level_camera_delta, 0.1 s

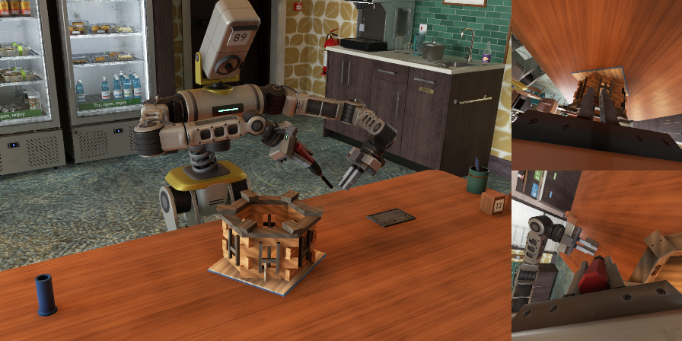R 160 520 1542, 77 59 25, -20 60 -77, 30. L 294 642 1635, -59 77 -23, 42 5 -91, 12. Base. Camera 827, 0 34 94, 100 -1 0

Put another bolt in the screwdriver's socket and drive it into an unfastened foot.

R479479499494501508470 L520507519492518487500 B500500500
